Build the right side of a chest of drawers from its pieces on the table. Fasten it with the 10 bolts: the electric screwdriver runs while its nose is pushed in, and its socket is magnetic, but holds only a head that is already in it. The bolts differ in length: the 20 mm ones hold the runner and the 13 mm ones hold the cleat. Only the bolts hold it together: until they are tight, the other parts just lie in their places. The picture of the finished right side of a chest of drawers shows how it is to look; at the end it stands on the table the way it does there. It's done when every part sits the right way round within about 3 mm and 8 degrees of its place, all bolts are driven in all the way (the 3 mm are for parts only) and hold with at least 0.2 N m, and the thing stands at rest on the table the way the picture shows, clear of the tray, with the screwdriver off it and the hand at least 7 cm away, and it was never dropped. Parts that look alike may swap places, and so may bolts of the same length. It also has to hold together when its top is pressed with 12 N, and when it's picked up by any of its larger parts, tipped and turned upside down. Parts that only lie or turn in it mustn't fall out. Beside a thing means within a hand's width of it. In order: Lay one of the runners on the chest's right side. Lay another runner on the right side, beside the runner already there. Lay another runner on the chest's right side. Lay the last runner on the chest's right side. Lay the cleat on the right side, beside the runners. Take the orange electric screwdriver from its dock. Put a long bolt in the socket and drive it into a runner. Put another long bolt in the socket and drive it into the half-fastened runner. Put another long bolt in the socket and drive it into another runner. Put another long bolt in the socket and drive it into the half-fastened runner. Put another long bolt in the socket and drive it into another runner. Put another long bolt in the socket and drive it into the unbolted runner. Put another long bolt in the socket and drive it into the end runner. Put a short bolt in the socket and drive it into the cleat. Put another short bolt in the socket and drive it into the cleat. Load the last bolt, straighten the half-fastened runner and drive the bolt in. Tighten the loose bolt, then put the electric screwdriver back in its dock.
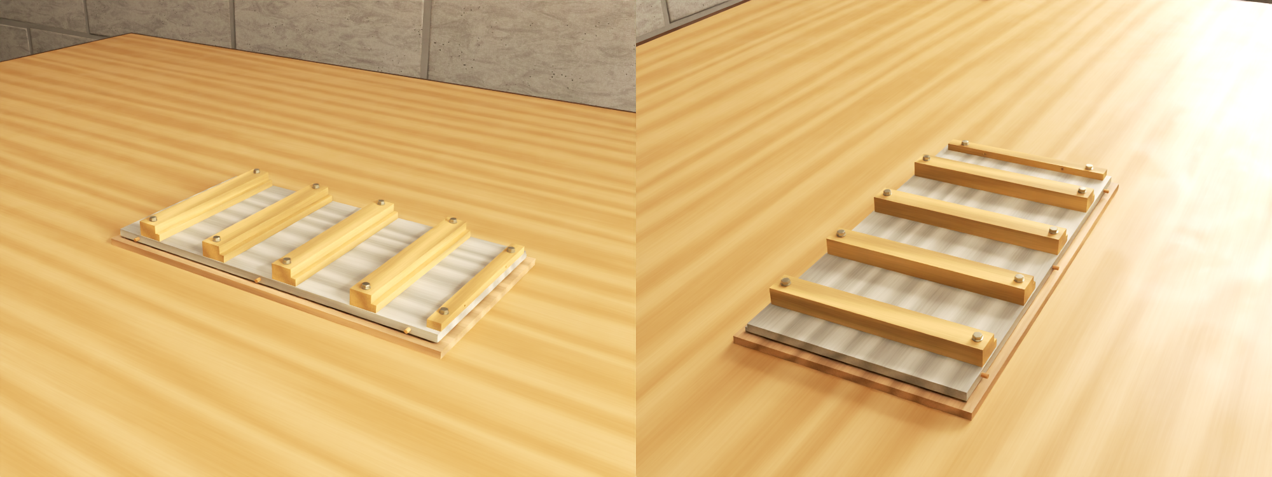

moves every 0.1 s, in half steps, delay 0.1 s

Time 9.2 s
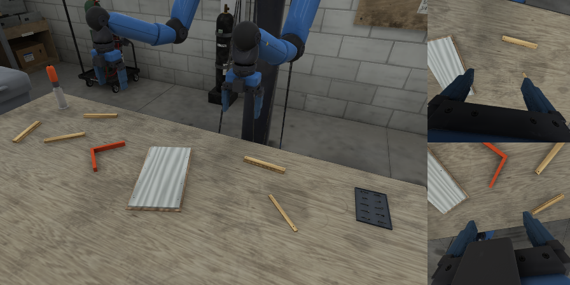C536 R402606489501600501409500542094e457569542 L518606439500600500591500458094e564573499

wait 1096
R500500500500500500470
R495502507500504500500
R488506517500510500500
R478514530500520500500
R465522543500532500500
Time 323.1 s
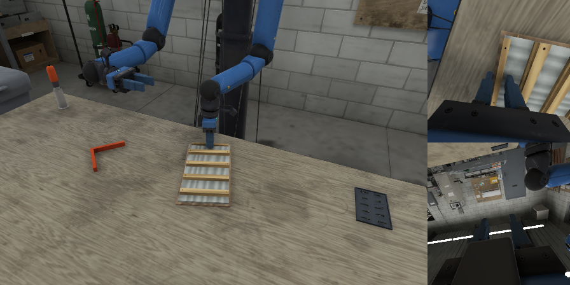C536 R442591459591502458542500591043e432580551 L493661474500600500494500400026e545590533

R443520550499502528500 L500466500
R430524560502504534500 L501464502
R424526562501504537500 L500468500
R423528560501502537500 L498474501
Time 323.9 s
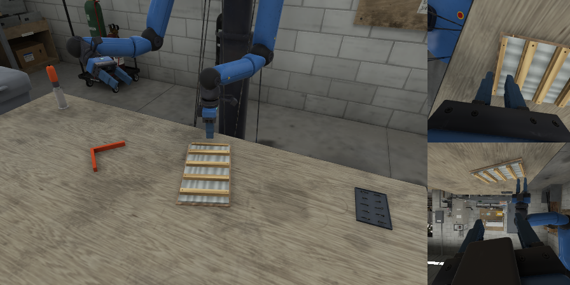C536 R413601483577545454541521589064e427583563 L493651474500600500494500400026e545590534

R414524552502502542500
R412526553501502540500 L500500500
R413526558502502542500
R418524561505500542500
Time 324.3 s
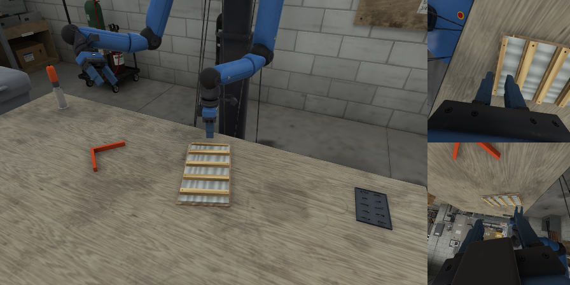C536 R394607495558566452535532588064e425583567 L493651474500600500494500400026e545590534

R420522563508496539500
R419522566510494538500
R422522569511492537500 L500500500
R424522575514490535500
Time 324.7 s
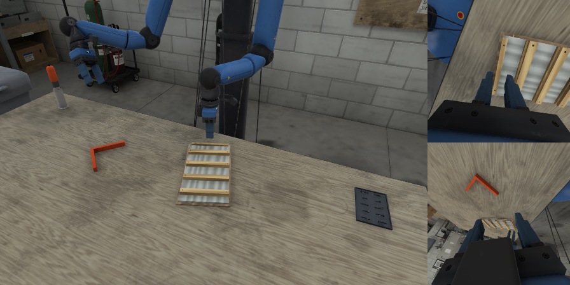C536 R376612509537583457523537590064e423584571 L493651474500600500494500400026e545590534

R426522578516490533500
R428520580516490530500
R428520580516490530500
R425520576517490532500
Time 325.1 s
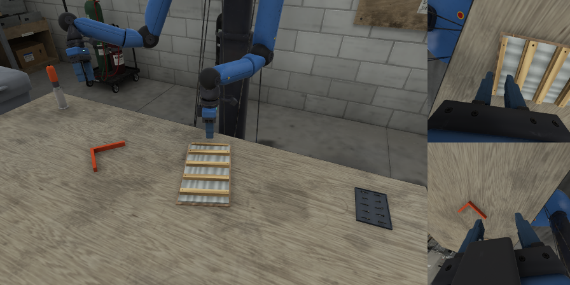C536 R359617527518593469508531595064e420583574 L492651474500600500494500400026e545590534

R423518573519490534500
R417516570517490535500
R416516568516490533500
R417516565516490533500
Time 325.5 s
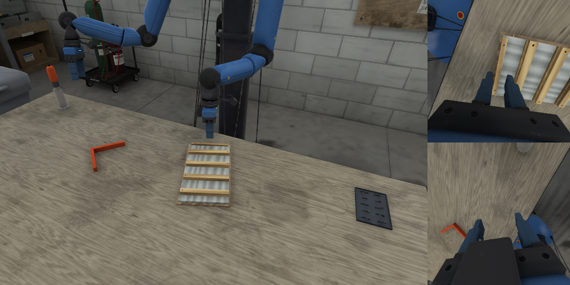C536 R342621543496598481494519598064e419583577 L493651474500600500494500400026e545590534

R421514562516492533500
R432510556515494529500
R449508542513494523500
R465506527508496517500
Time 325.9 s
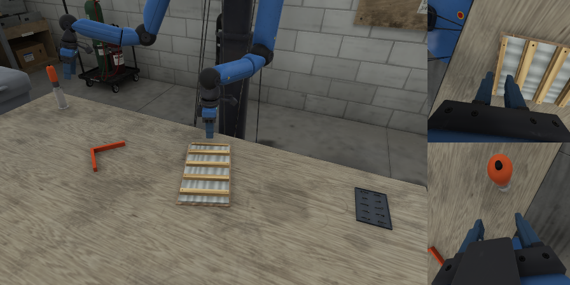C536 R326624557475596492485505599064e417582579 L492651474500600500494500400026e545590534

R481504515505498509500
R491500505
hold
hold
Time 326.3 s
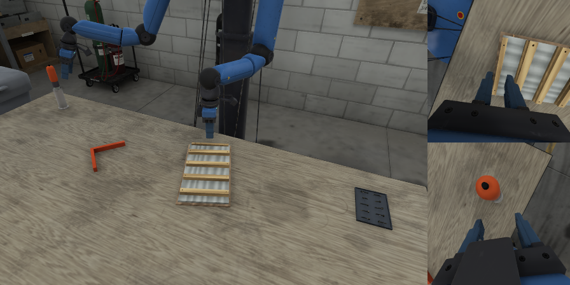C536 R320625561468595495483500599064e416582580 L493651474500600500494500400026e545590534

hold
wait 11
R497502500
R490504497
R481508495
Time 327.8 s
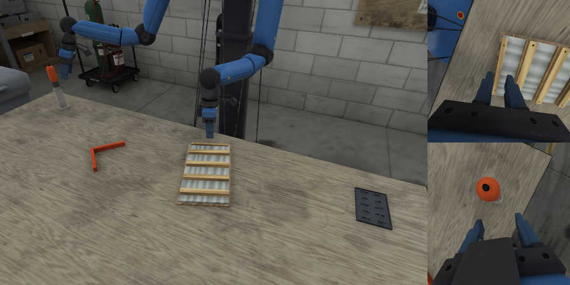C536 R320625561468595495483500599064e416582580 L493651474500600500494500400026e545590534

R467512493
R457514490
R456516489
R460514488
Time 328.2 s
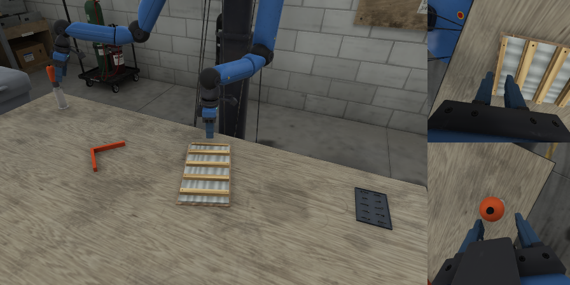C536 R312628559468595495483500599064e410579578 L492651474500600500494500400026e545590534

R470510491
R481506495
R489502499
R493500501
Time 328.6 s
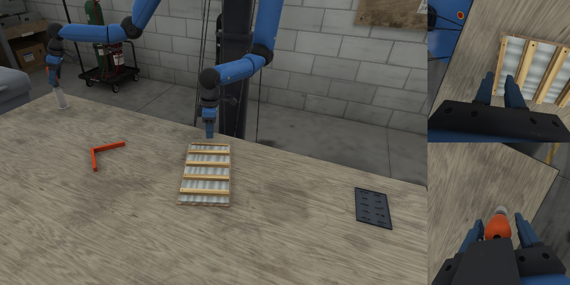C536 R306631557468595495483499599064e403574577 L492651474500600500494500400026e545590534

hold
hold
R501500502501500502460
R500500500501500502460
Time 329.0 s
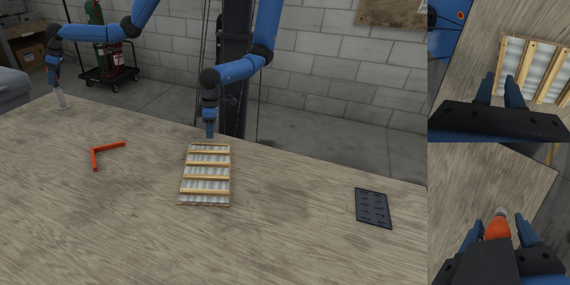C536 R305631557468595495483499599064e402573577 L492651474500600500494500400026e545590534

R500500500500500500460
R500498500500500500460
R500498500500500500460
hold
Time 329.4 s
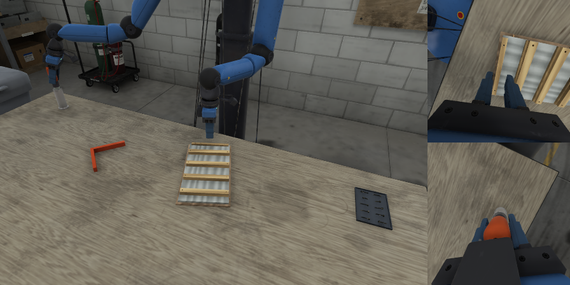C536 R305631557467594495483499599039e402574577 L492651474500600500494500400026e545590534

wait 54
R501496502 L505500496500500500486
R501490502 L511500489
R501480502 L524502476500502500500
R501468502 L542504462500504500500
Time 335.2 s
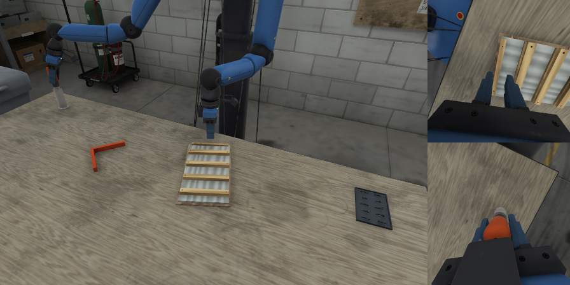C536 R305630558468594495483499599039e403574577 L494651473500600500494500400026e545590533

R503450500 L556506451500506500500
R503436500 L567506443500506500500
R503430500 L573506438499506498500
R502428499 L573506435499506498500
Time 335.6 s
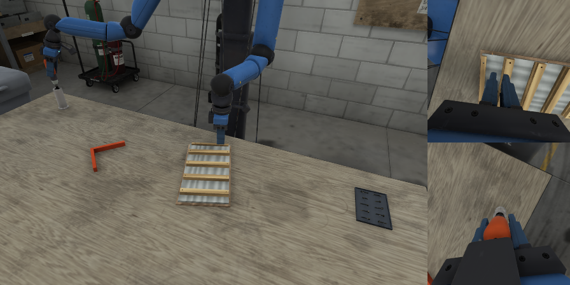C536 R305620558467594495483499599039e402574577 L505652462500600501490501400012e546590530

R505432496 L572506433499506498500
R508442494 L571506435499506498500
R517456489499498498500 L572506436500508500500
R534474481498494497500 L573504435500508500500
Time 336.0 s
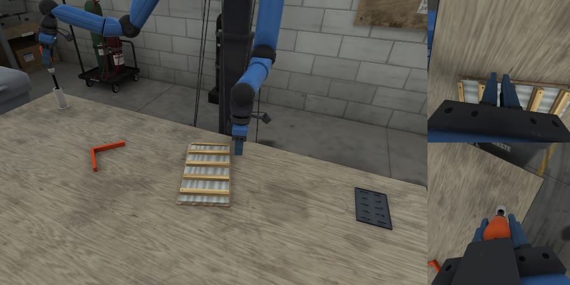C536 R306606557467594495483499599039e401572576 L521654447500600501486501401012e546589523

R555488470498490494500 L569504439499506498500
R575496456497488492500 L559506446499504498500
R587498449497486492500 L546506459499504498500
R592500448495484491500 L532502473
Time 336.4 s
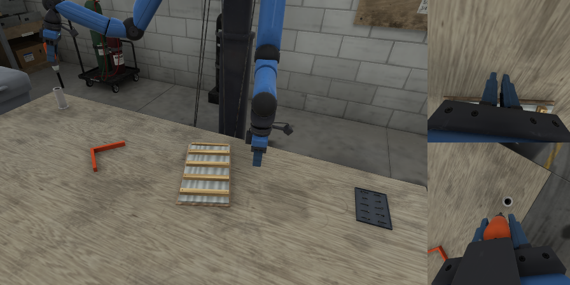C536 R318603550472595491476502597039e406576575 L536655434500600501481501402012e548586512

R593500447495484491500 L517500486
R591500447494484492500
R591500447494484492500
R593500447494484492500
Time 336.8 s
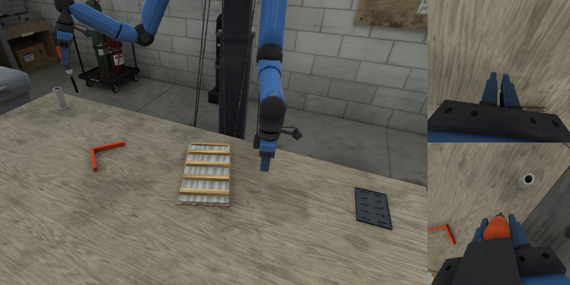C536 R338603538478596485465507594039e417582573 L540655430501600501480501402012e549584508

R593500447494484492500
R592500446493484491500
R592498446491484492500
R594496444492482493500
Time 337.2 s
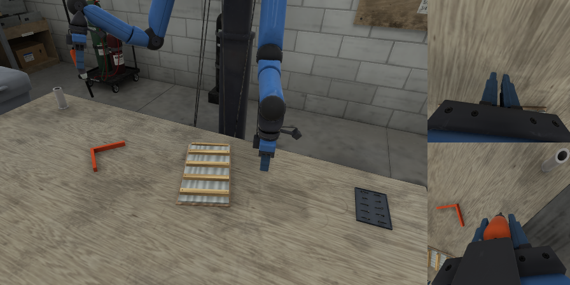C536 R358603527486597479455513588039e427586573 L540655430501600501480501402012e549584508

R594496444492484493500
R592498448491484495500
R595500449492484493500
R596500448492484493500
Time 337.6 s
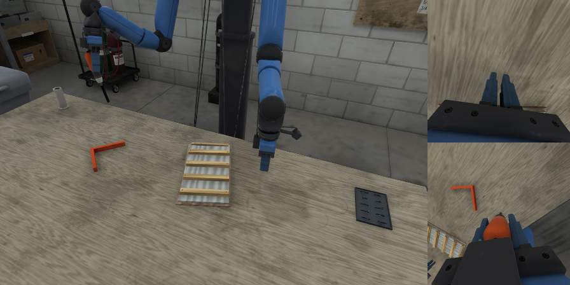C536 R378603515493596472445520581039e437588573 L540655430501600501480501402012e549584508

R595500449491484492500
R595500449493484491500
R593498450494484492500
R590498450492484493500
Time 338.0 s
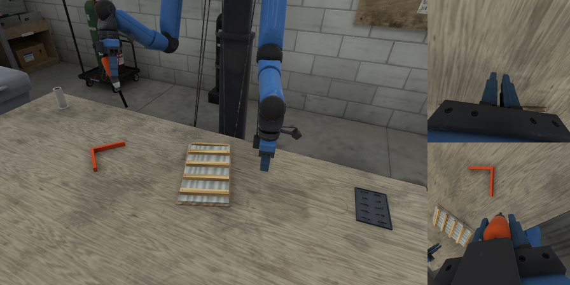C536 R399603503502594466437527573039e443589574 L540655430501600501480501402012e549584508

R592498448489484493500
R593498447489484493500
R595498449491484495500
R593498447491484495500
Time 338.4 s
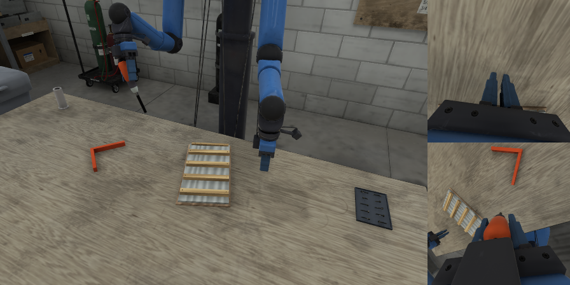C536 R419603492510592462430534563039e448590575 L540655430501600501480501402012e549584508

R595498446488484494500
R595498446488486494500
R596500448488486494500
R596498448488484494500
